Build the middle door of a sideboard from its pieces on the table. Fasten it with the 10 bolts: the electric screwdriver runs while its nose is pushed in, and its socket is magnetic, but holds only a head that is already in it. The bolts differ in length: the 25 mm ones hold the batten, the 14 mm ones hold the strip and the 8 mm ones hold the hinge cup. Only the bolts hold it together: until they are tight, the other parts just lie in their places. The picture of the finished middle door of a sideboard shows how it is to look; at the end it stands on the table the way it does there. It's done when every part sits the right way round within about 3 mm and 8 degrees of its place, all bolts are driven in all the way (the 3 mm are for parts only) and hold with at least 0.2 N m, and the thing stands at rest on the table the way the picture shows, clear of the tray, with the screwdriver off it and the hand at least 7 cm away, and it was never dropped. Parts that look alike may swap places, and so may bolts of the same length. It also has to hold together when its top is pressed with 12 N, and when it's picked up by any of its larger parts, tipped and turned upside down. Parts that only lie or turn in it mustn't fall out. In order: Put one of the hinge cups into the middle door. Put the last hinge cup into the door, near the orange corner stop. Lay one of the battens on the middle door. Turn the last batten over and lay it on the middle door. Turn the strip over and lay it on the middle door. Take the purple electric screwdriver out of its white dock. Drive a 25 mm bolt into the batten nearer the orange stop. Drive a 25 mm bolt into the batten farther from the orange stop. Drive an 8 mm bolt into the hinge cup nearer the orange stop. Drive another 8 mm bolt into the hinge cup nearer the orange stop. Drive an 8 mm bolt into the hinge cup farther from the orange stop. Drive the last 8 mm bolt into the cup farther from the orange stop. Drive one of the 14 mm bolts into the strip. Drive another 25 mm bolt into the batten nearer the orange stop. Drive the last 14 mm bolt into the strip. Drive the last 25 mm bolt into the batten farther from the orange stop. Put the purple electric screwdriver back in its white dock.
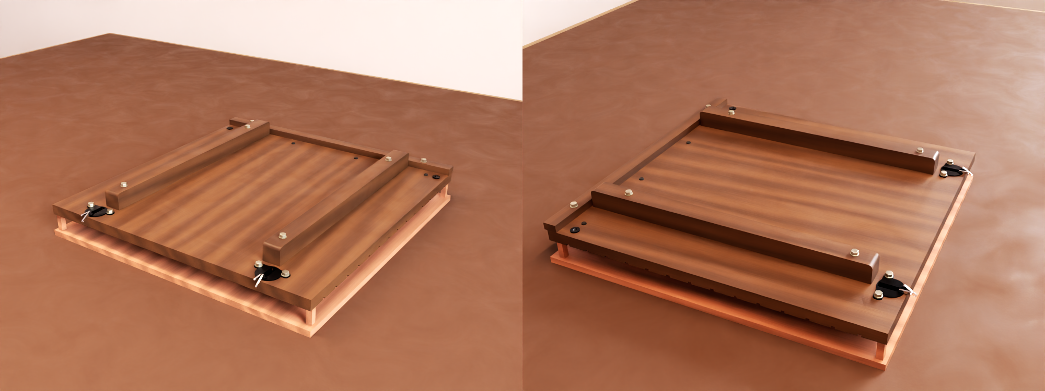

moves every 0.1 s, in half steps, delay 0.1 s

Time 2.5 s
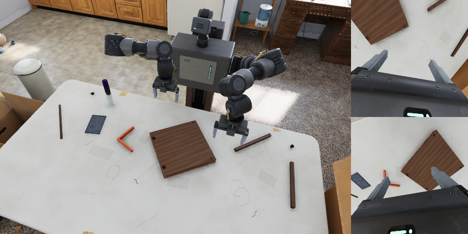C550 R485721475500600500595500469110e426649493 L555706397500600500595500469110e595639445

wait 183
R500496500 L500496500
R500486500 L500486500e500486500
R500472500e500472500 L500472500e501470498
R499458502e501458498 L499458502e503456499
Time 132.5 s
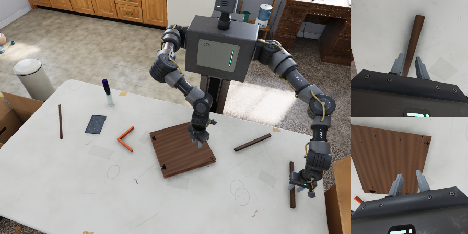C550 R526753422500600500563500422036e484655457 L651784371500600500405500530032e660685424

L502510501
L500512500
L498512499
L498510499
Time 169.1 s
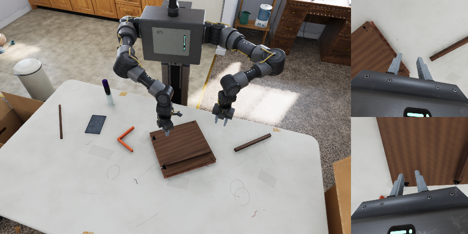C550 R484767451500600500548500412030e438667478 L563754458501600500592500460040e614662478

hold
hold
L497500501
L500500500
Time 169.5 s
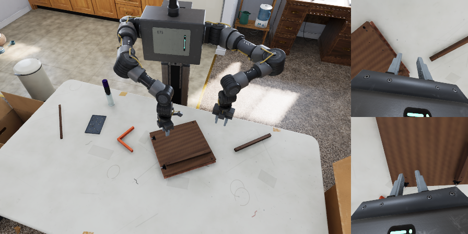C550 R484767451500600500548500412030e438667478 L563754458501600500592500460040e614662478

hold
hold
hold
hold
hold
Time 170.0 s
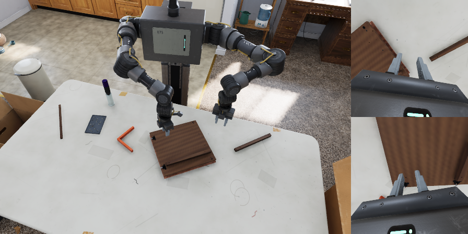C550 R484767451500600500548500412030e438667478 L563754458501600500592500460040e614662478

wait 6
L502500501500498500474
L512502503498494499500
L526504505496488498500
L545510507495480498500
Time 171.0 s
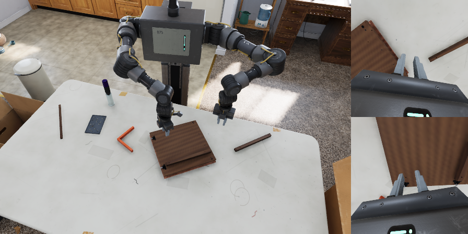C550 R484767451501600500548500412030e438667478 L565755458501600499593499463015e615662478

L563514511494470499500
L582520513490462498500
L594524516487456499500
L595524517487454499500
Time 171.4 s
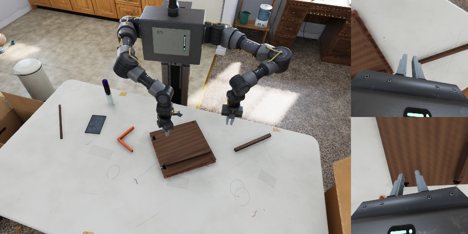C550 R484767451501600500548500412030e438667478 L579758460503600494599496485014e625665486

L592522516487456499500e560512571
L592522516487456500500
L594522516487456500500
L586522515488460501500
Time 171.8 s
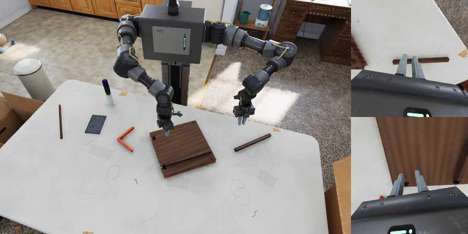C550 R484767451501600501548500412030e438666478 L599763464506599486598496519014e638668502

L570516510490466502500
L549512507493476501500
L529506504496486500500
L514502502497492501500
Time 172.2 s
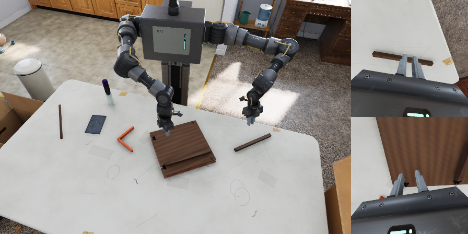C550 R484767451500600500548500412030e438666478 L612766466509598482592499539014e645671515

hold
hold
hold
hold
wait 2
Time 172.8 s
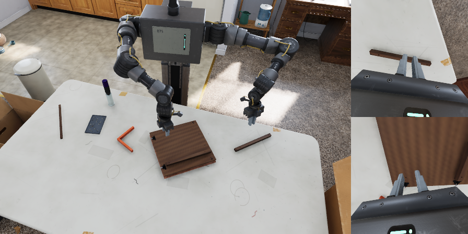C550 R484767451500600500548500412030e438666478 L613766466509598481591500542014e646671517

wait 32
L500500500500502500518
L500502496501510498500
L500506491503520497500
L500512480509540495500
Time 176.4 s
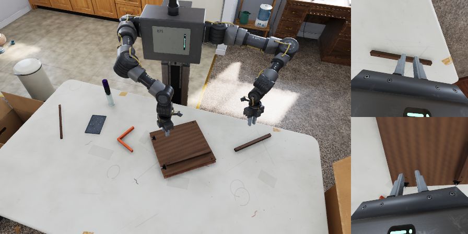C550 R484767451500600500548500412030e438666478 L613767466508598482593499537028e646671517

L504516473511558494500
L503522464514576493500
L505526460515590491500
L505528456516598494500e471500447
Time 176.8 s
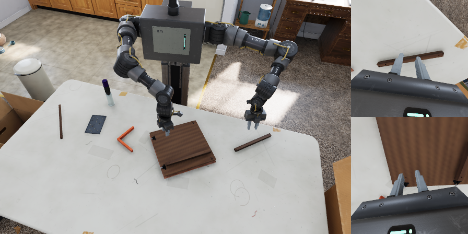C550 R484767451500600500548500412030e438666478 L614771459505599487599494492032e643672511

L505526456515598496500
L504526458514596498500
L504528462512590499500
L504528471509572500500
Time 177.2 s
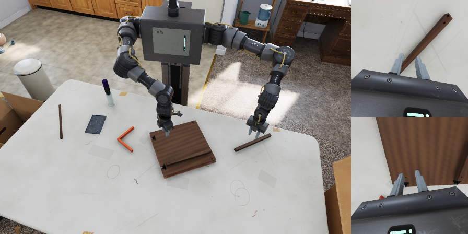C550 R484767451500600500548500412030e438667478 L615777450501600496571496429032e637673500

L504526477506554501500
L502520486504534502500
L501514494502516501500
L498506499
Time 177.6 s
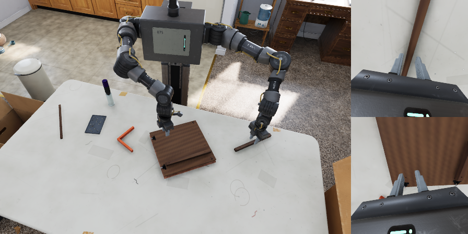C550 R484767451500600500548500412030e438667478 L616782446500600501542501409032e631675493

hold
hold
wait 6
L500500500
L500502500
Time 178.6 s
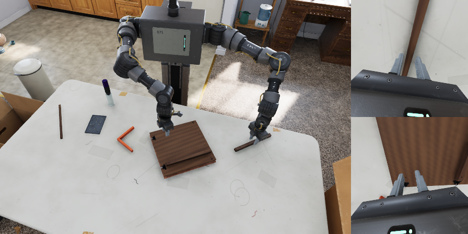C550 R484767451500600500548500412030e438667478 L615782446500600500542500409032e630675492

L500504500
L500508500
L500510500
L499510502
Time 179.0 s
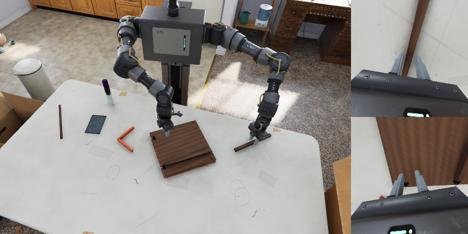C550 R484767451500600500548500412030e438667478 L616784446500600500542500409032e630676492

L499510502
L500512500
L500512500
L500510500
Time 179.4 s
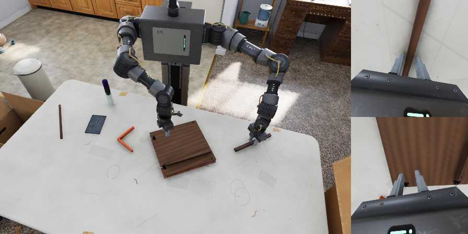C550 R484767451500600500548500412030e438667478 L616786446500600501542500409032e630677492

L500510500
L500510500
L500508500
L500506500
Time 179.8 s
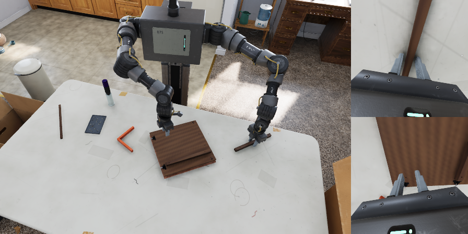C550 R484767451500600500548500412030e438667478 L616788446500600501542501409032e629679491

L499504502
L497504501
L500500500
hold
hold
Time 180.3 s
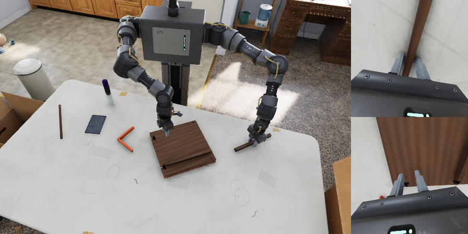C550 R484767451500600500548500412030e438667478 L616789446500600500542500409032e629679491

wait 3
L497498501
L497494501
L500494500500500500468
L500496500
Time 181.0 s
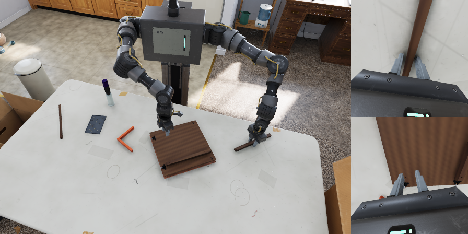C550 R484767451500600500548500412030e438667478 L615788446500600500542500409032e629679491

hold
hold
hold
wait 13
R500498500499502497512 L500494500
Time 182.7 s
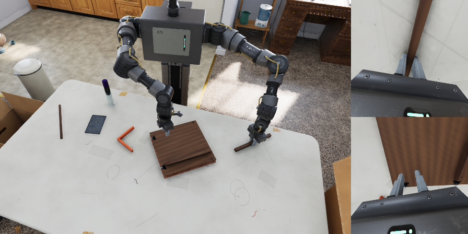C550 R484767451500600500548500412030e438667478 L616788446500600500542500409017e629679491

R497494501499510493500 L500482500
R493486501500522485500 L499466502
R488472501502540472500 L499442502
R485462500505554460500 L492426503499504502500
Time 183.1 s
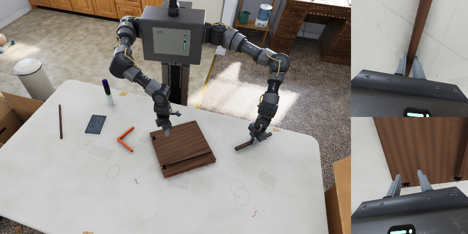C550 R483765451508600500537497407042e433667478 L616783446500600500542500409017e630677492

R480454500509564451500 L477424503501510507500
R478450499515568448500 L457434507501518512500
R478448499521570444500 L431446510502528521500
R481448498528566443500 L413456513501536527500e504480506
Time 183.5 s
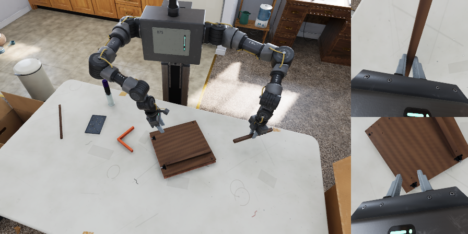C550 R480755450541591496490500400042e405671481 L609769447494600500533502406017e634670496

R480446500533560442500e387556560 L400462516498540532500
R478444499540558441500 L394464515496544533500e502492501
R477438498546556438500 L391464516492544536500
R475444502554550435500 L395470518492542536500
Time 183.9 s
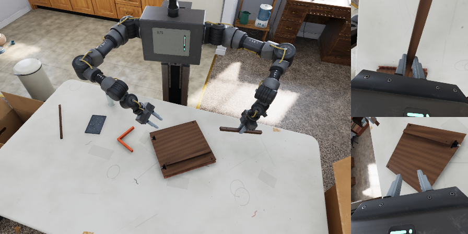C550 R475744450572569492455536418042e380682493 L588761450472596503503504400017e634666497

R474436499556542435500 L398464512490540535500
R474440499560536437500 L398466512486540535500
R474440499561528438500e469556558 L397466514483538536500e496504494
R473444501561522440500 L396466516481538537500
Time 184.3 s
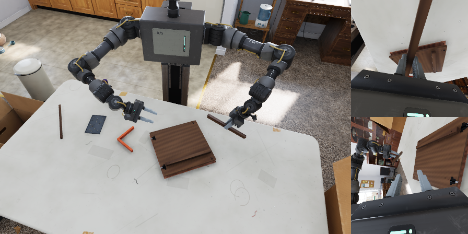C550 R470731450593536489463582457042e367696507 L567754453451587507474493404017e634668496

R475446502556516444500 L393464517478536538500
R479458502548510452500 L393464517476534538500
R487470499533504467500 L392462514475534539500
R494484499518502480500 L395462513474532538500
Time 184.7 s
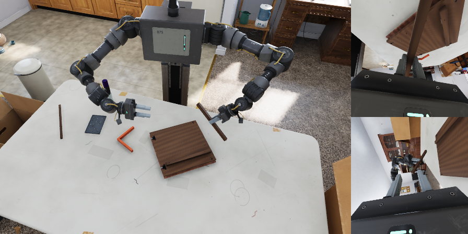C550 R465720450599505486494600495042e363707517 L545746456432573509455469416017e632670494

R498492499507500490500 L399464513472528538500e481518480
L401462514472524538500
L401462514469524539500
L399464513466522540500
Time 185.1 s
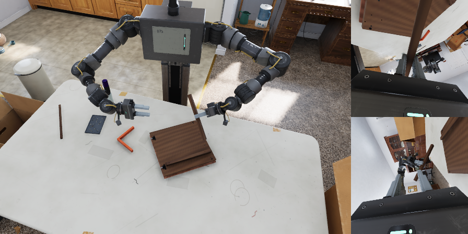C550 R464719450599500486500600500042e364709518 L524738459418555512451441435017e628674490

L397462514464520541500
L395462513464518541500e458538467
L395460513464514541500
L398460512462512540500
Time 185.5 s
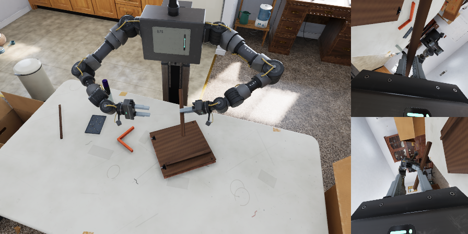C550 R464719450599500486500600500042e364709518 L503731462407534514464416460017e621682484

L402462512462510540500
L408464513465506537500
L415466512467504533500e442544473
L430472510471502529500
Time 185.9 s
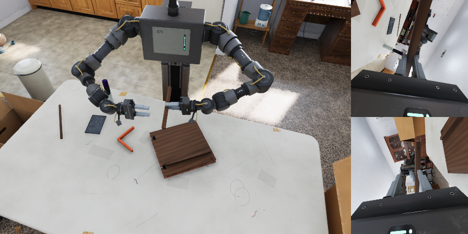C550 R464719450599500486500600500042e364709518 L483723464402512515486402486017e610692477

L448478507478500523500
L470486504489500515500
L488496503495500506500
hold
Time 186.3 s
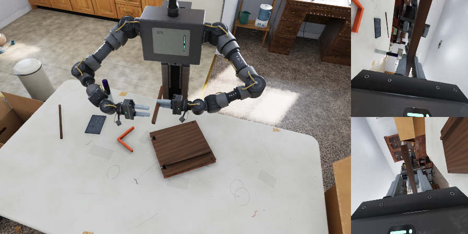C550 R464719450599500486500600500042e364710518 L473719466401500515500400500017e601698474

hold
L500500500
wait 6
R504500500
R512500499502502501500
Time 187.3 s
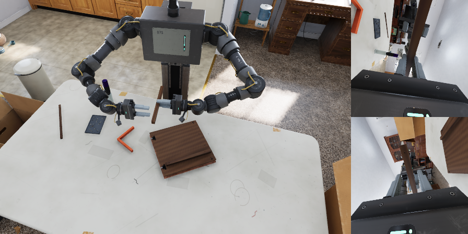C550 R464719450599500486500600500042e364710518 L473719466401500514500400500017e601698474

R519500498
R523498497
R526498496
R526500496
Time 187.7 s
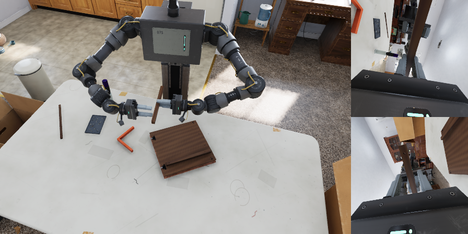C550 R468719449599500486500600500042e365711517 L473719466401500514500400500017e601698474

R523500497
R521500498498500499460
R514500498500502500460
R507500499500502500462
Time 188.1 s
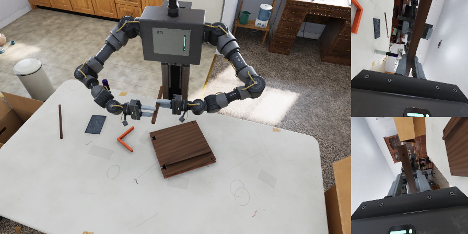C550 R473719449599500485500600500031e368712515 L473719466401500514500400500017e601698474

hold
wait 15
L500500500500500500523
hold
hold
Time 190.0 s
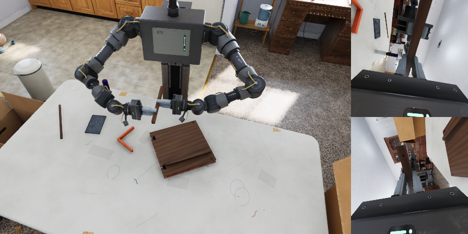C550 R473719449599500485500600500017e369713515 L473719466401500514500400500017e601698474

hold
hold
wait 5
L502500501
L509500500
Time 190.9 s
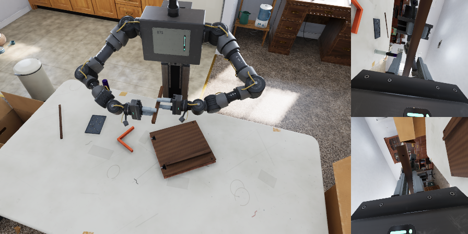C550 R473719449599500485500600500017e369713515 L473719466401500514500400500040e601698474

L521500498
L535500496
R502504501503500503500 L549502494500500496500e537478515
R504512502509500509500 L561506491500500491500
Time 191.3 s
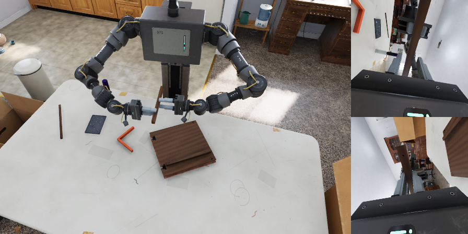C550 R473719449599500485500600500017e369713515 L477719465401500514500400500040e604698476

R508526502519502520500 L570514492497500483500
R513544501532504532500 L576528493495500472500
R517558501540506542500 L582536494495502458500
R519570502547510550500 L591544493492502446500e543414516
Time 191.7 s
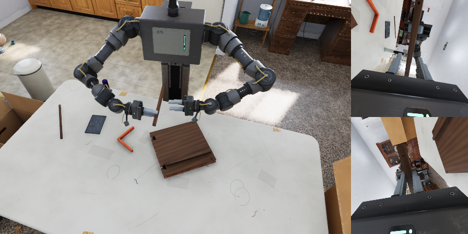C550 R475724449598515484487598513017e369709512 L491722463402513514487401502040e614690480

R516574503549516556500 L601550491491500439500
R514574502549522557500 L603552490490500436500
R513572501546526558500 L605552491491500434500
R512572503543528559500 L605552491491502434500e498428499
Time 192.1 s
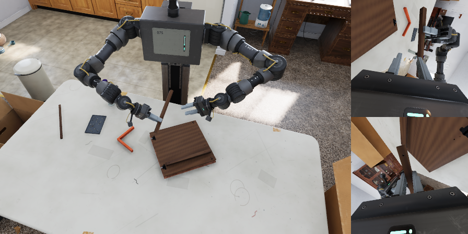C550 R478740449582555487457576548017e376700501 L512732462415551512449414507040e623673484

R510570502539532560500e596448430 L608552490491502434500
R508568502534536560500 L610550491491500434500
R508564502530538560500 L607546492492500437500
R509568504527540561500e645454448 L604546493491502439500
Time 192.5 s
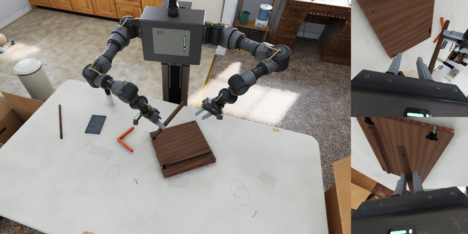C550 R481754449549587492447537576017e395691487 L534743460447584508417446512040e622660484

R510560502520538557500e649444458 L600540489492502441500
R505554502513532548500e639454476 L595536490492500446500
R503542503508524535500e609474488 L578528494492500455500e463488474
R501528503504516520500 L553516496495500467500
